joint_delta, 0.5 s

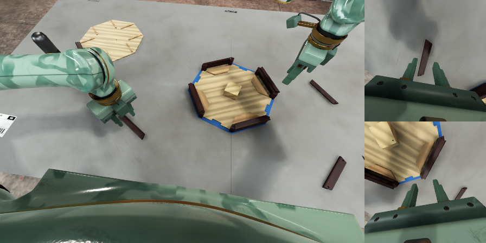R joints 129 38 -139 90 133 -71 173, 559 -288 112, 0 0 -100, 90 -44 0, 40. L joints 81 58 -87 135 104 -105 -15, 366 220 53, 0 0 -100, 82 -57 0, 40. Torso joints 238. Base. Camera 171 8 489, 43 6 -90, 14 -99 0

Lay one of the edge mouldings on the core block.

L451494491477433533475500
